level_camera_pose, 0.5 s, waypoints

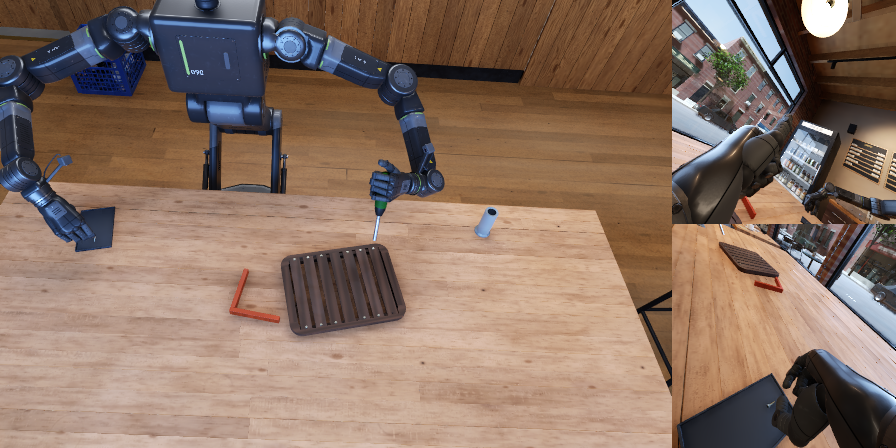R -628 1072 763, 14 98 15, 71 1 -71, 3, tips 18 33 107, 18 60 108, 7 43 74, -10 40 66, -21 39 60. L 117 886 846, -99 -6 15, 9 53 84, 0, tips 65 -95 79, 22 -33 65, 5 -30 62, -11 -27 56, -27 -39 72. Base. Camera 1881, 4 79 61, 100 -6 0
R343768441514598515571501429003t500500500i500500500m500500500r500500500l500500500 L529722461401494515509553584000t500500500i500500500m500500500r500500500l500500500 B500500500

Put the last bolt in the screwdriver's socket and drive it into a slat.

R343769440505598520596500474003t499500500r500500499 L529721461401494515510554584000t499499500i500497496m500496495r500498496l500500498
